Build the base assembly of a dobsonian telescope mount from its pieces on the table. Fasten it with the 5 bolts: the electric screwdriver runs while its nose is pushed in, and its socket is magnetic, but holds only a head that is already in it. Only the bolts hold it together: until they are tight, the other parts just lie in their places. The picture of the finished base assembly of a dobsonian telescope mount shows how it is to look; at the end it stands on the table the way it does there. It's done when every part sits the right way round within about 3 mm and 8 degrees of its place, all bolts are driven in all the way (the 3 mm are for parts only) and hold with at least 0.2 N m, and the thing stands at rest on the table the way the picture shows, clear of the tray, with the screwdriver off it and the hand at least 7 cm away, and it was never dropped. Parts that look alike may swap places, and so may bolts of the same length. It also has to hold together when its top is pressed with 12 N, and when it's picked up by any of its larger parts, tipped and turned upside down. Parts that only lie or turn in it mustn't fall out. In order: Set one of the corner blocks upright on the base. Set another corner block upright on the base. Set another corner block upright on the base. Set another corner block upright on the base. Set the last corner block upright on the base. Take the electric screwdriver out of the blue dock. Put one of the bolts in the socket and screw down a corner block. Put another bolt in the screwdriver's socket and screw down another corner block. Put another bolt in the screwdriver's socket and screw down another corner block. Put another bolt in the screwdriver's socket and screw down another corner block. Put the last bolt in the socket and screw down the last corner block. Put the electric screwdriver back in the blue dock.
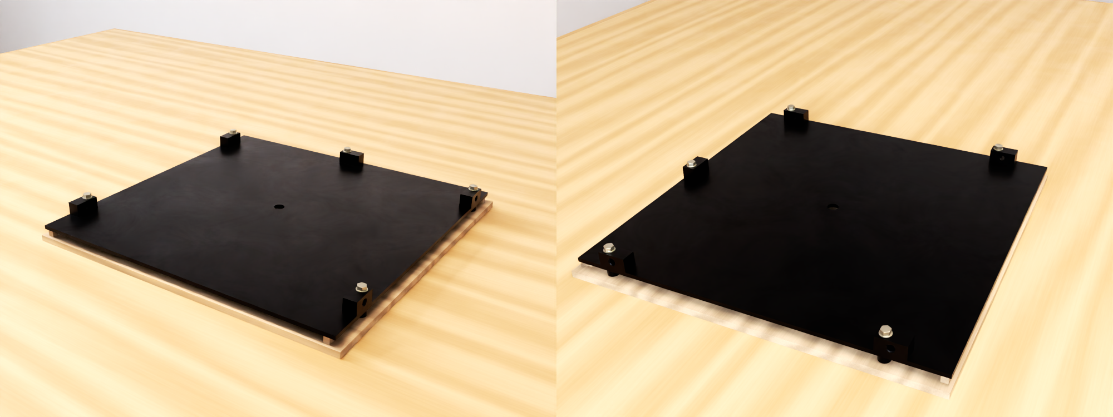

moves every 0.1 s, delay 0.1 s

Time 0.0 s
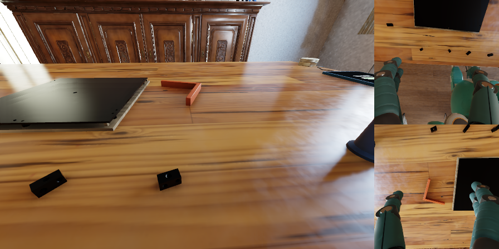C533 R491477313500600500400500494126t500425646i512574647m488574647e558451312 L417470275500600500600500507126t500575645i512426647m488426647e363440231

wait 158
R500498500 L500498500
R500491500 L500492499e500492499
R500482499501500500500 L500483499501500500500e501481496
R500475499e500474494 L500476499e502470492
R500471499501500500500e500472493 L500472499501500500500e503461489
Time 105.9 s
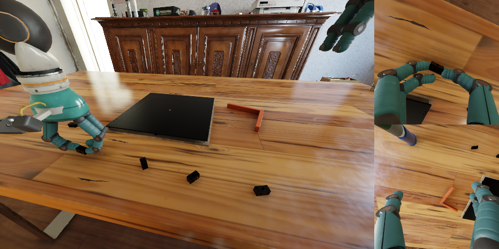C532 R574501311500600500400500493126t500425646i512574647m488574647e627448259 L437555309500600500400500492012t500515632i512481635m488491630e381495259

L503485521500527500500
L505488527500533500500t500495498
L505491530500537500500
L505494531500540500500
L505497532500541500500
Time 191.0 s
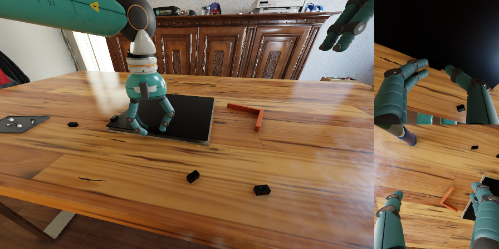C532 R574501312500600500400500493126t500425646i512574647m488574647e627447259 L475552326500600500599500514031t500525645i512476646m488476647e412479287

hold
hold
hold
hold
hold
hold
Lt500500501
hold
hold
hold
hold
Lt500501500
hold
hold
hold
hold
hold
hold
hold
Lt500501499
hold
hold
Lt500499500
hold
hold
Li500500501
hold
hold
hold
hold
hold
hold
hold
hold
hold
Li500500499
hold
hold
hold
Li500500501
hold
hold
hold
hold
hold
Li500499500
hold
hold
hold
hold
hold
hold
hold
hold
hold
hold
hold
hold
hold
Li500499500
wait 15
Li500499501
hold
hold
hold
hold
Li500499500
hold
hold
hold
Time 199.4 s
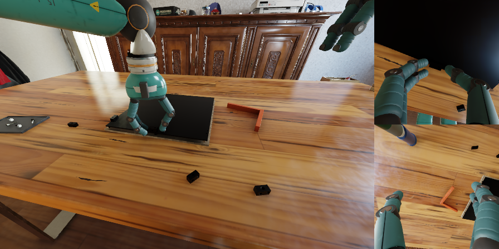C532 R574501312500600500400500493126t500425646i512574647m488574647e627447259 L475552326500600500599500514031t500525645i512476647m488476647e412479287

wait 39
Li500498500
hold
hold
Li500499500
hold
hold
Rt500501500i500499500m500499500
R497501499500503500500t500505500i500495500m500495500 L500498500i500500501
R492503498500507500500t500506500i500495500m500495500 L500495500i500501500
R484506496500514500500t500506500i500498500m500498500 L500489500
R476509493500522500500t500507502i500495501m500495501 L500481500
R469512490500529500500t500514504i500489503m500489503 L497473499
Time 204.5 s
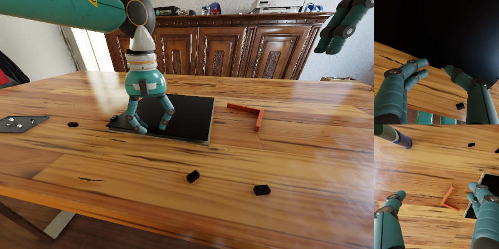C532 R571502311500600500400500505120t500431646i512569647m488569647e626448261 L475550326500600500599500514032t500525645i512476647m488476647e412478287

R464515489500535500500t500522503i500481503m500481503 L493468498
R460519489500538500500t500518502i500486502m500485502 L485467495
R458521488500539500500t500517500i500486501m500486501 L477467491
R459522488500538501500t500507499i500493500m500493500e478512526 L468472488
R460524488500539501500t500510498i500490499m500490499 L461475486
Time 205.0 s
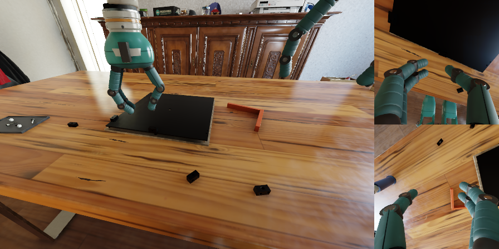C532 R551511305501600500423501564078t500455650i512550650m488550650e618454274 L469533323500600501599500514031t500525645i512476646m488476647e404469285

R460526488500539500500t500506497i500493498m500494498 L458478484499500500500
R459530487500539500500t500513496i500488497m500488497 L458479483
R459530488501539501500t500519493i500480495m500480495 L459478484
R459532487500539501500t500501499i500499498m500499498 L458478484e469481470
R460534487500539500500t500496501i500497500m500497500e462526520 L458478484
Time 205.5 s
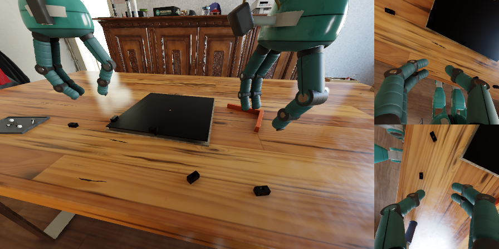C532 R528527298500600500486500599043t500472645i512533647m488533647e602465288 L446520315500600501599500514031t500525645i512476646m488476647e385460272

R459537487500539500500t500493502 L457478484
R462534488501536500500 L457478485
R468532489500532501500 L458478485
R476526492500525501500 L461479486
R484516495501516500500 L467483487
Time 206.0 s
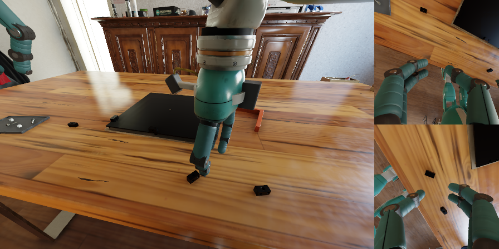C532 R507545291500600500552500585044t500469645i512530647m488530647e582481296 L423508306500600500599500514031t500525645i512476646m488476647e371450252

R491509497501509500500 L474487490
L483491493
L491495497
hold
L499500500
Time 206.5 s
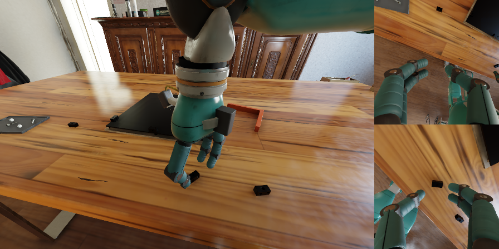C532 R503550290500600501565499576044t500469645i512530647m488530647e577486296 L411501301500600500599500514031t500525645i512476646m488476647e366446241

hold
hold
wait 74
R499500501500499500500i500499500m500499500
R497502503500497500500t500504499i500497499m500497499
R496504505500495500500t500507499i500494499m500494499
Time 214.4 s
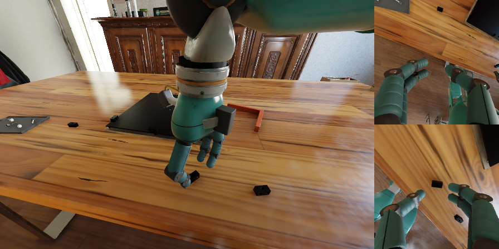C532 R502550290500600501564499577044t500469645i512530647m488530647e577486296 L410501301500600500599500514031t500525645i512476646m488476647e366446241

R495507506500495500500
R495509506500495500500t500505499i500495499m500495499
R496510503t500499501i500500501m500501501
R498509502500498500500m500502501
R500507501t500497501i500502501
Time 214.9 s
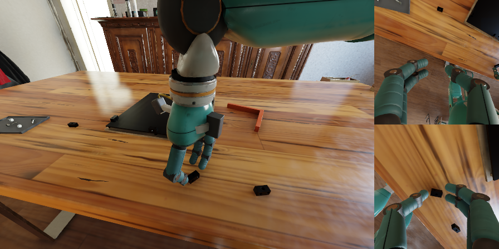C532 R500554293500600500558500582033t500475645i512525646m488525646e574487296 L410501301500600500599500514031t500525645i512476646m488476647e366446241

R500504500
hold
R500500500
Rt500505500i500495500m500495500
hold
Rt500505500i500495500m500495500
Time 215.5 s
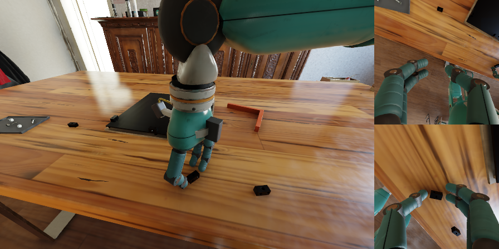C532 R500556293500600500557500582032t500475645i512524647m488524647e574488296 L410501301500600500599500514031t500525645i512476646m488476647e366446241

Rt500505500i500495500m500495500
Rt500505500i500495500m500495500
Rt500505500i500495500m500495500
Rt500505500i500495500m500495500
Rt500499500i500495500m500500499
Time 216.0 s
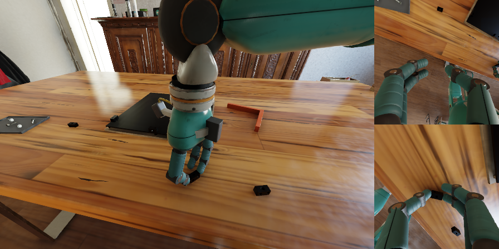C532 R500556293500600500557500582019t500482646i512516647m488518647e574488296 L410501301500600500599500514031t500525645i512476646m488476647e366446241

Ri500495500
Ri500494500
Ri500494500
Ri500494500
Rt500501499i500499499
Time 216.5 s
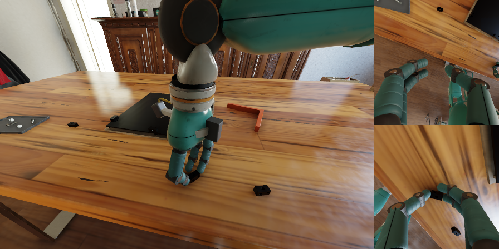C532 R500556293500600500557500582016t500480646i512509647m488519646e574488296 L410501301500600500599500514031t500525645i512476646m488476647e366446241

Rt500505499i500498499m500498500
Rt500508498i500496498m500495499
hold
Rm500493498
R500499500m500492498
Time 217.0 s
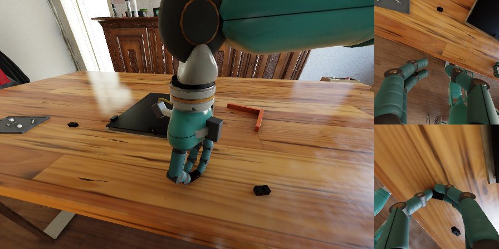C532 R500556293500600500557500582010t500484645i512504645m488519647e574488296 L410501301500600500599500514031t500525645i512476646m488476647e366446241

R500498500
R498494500502500502500
R494489500505500505500i500499500
R490486501510500508500e504493501
R485484501516500512500
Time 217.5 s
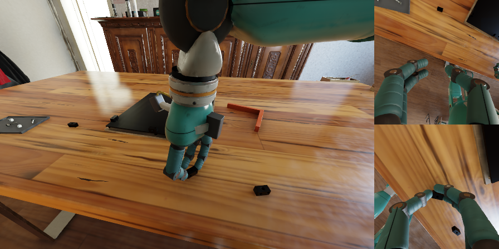C532 R498552293495600506557498582010t500484645i512503645m488519647e575488296 L410501301500600500599500514031t500525645i512476646m488476647e366446241

R481484501520500515500
R477488500523500518500
R476494501524500519500
R475501500525500520500e501543483
R475507501525500520500e503562469
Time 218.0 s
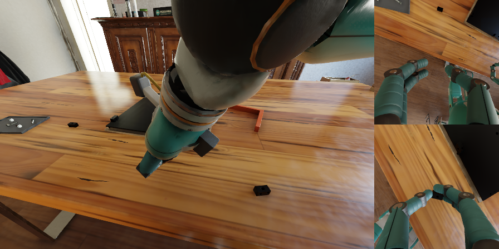C532 R486546295466583544560483578010t500484645i512502645m488519647e576492294 L410501301500600500599500514031t500525645i512476646m488476647e366446241

R476513501525500519500e505569457
R479516502522500516500e504556456
R483518501518500513500e503543460
R488516501513500510500e503531468
R494513500508500505500e503521477
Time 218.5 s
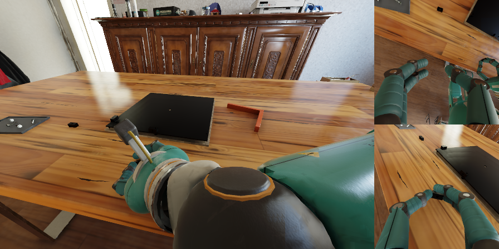C532 R474553296446548570567474570010t500484645i512502645m488519647e578521275 L410501301500600500599500514031t500525645i512476646m488476647e366446241

R498508500504500502500e503513484
R499505500e502509488
hold
hold
Rm500492497
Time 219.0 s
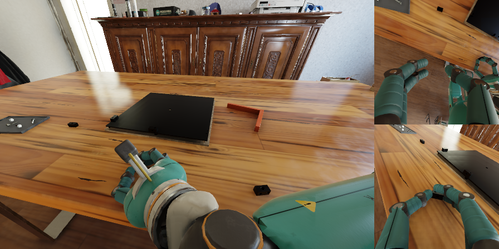C532 R473555296445542572568473568010t500484645i512502645m488519647e579528267 L410501301500600500599500514031t500525645i512476646m488476647e366446241

hold
R500501500
hold
hold
hold
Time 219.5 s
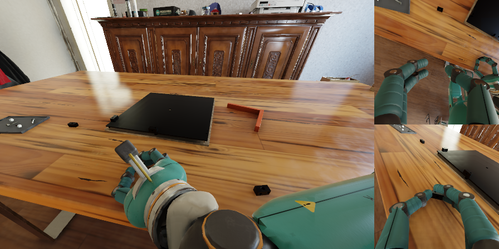C532 R473556296445542572568473568010t500484645i512502645m488518646e579528267 L410501301500600500599500514031t500525645i512476646m488476647e366446241

hold
hold
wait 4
Rt500504499m500493498
Rt500502500m500497500
Rt500499500m500501500
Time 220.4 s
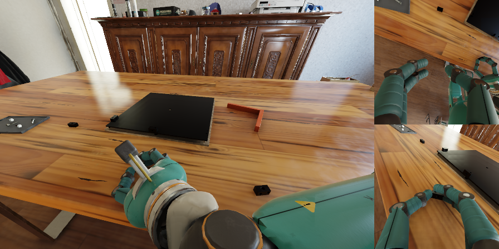C532 R473556296445542572568473568010t500484645i512502645m488518646e579528267 L410501301500600500599500514031t500525645i512476646m488476647e366446241

Rt500498500i500502500m500502500
Rt500497499i500504500m500503499
Rt500496499i500505500m500504499
Rt500491500i500518501m500509500
Rt500493501i500520502m500506501
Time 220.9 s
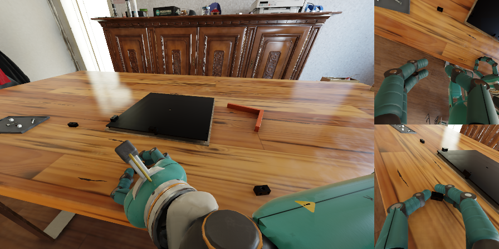C532 R473556296445542572568473568016t500480645i512505645m488522646e579528267 L410501301500600500599500514031t500525645i512476646m488476647e366446241

Rt500494501m500502501
Rt500495501m500499500
Ri500504500
R500499500t500495501
R500496500i500501500
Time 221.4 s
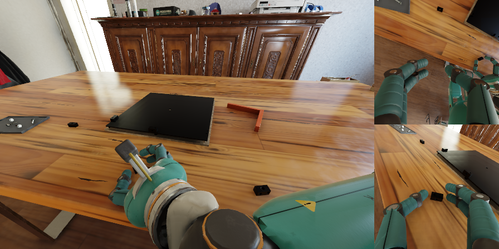C532 R473555296445542572568473568033t500475645i512524647m488526647e579528267 L410501301500600500599500514031t500525645i512476646m488476647e366446241

R500493500496501499500
R500491501492502498500t500501500
R499491501485504497500t500504499i500498500m500498500
R499492501479506495500t500508498i500495499m500495499e484493513
R499493501475508493500t500501500i500499500m500499500
